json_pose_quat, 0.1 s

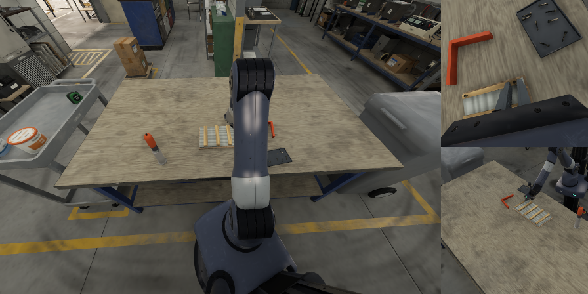R 436 -265 35, -14 -49 -86, -93 36 -6, 14. Base. Camera 9 122 688, 55 -25 -80, -42 -91 0
{"arm": {"position": [0.436, -0.265, 0.035], "rotation": [0.203, 0.539, -0.799, 0.171], "gripper": 0.014}, "base": [0.000, 0.000, 0.000]}

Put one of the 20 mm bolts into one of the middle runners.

{"arm": {"position": [0.436, -0.265, 0.037], "rotation": [0.202, 0.539, -0.799, 0.172]}}
